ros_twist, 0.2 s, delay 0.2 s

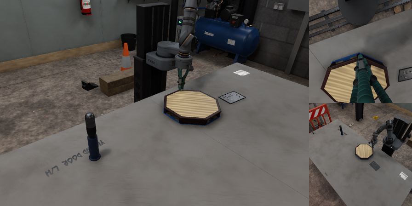R 340 -138 57, -1 0 -100, -41 91 1, 6. Base. Camera 1182 -1118 715, -63 58 -52, 66 75 4

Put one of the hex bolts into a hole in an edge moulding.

twist: {linear: {x: 0.000, y: 0.000, z: 0.000}, angular: {x: 0.00, y: 0.00, z: 0.00}}
gripper: {position: 0.009}
cmd_vel: {linear: {x: 0.000, y: 0.000}, angular: {z: 0.00}}
